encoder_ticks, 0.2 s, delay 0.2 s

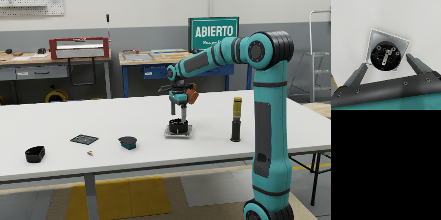R joints -23 1 110 0 69 99, 600 223 94, -1 -1 -100, 97 23 -1, 110. Camera -814 509 607, 94 -15 -32, -16 -99 -2
1792,2059,3300,2047,2837,3175,110

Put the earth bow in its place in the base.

1793,2061,3317,2046,2813,3174,110
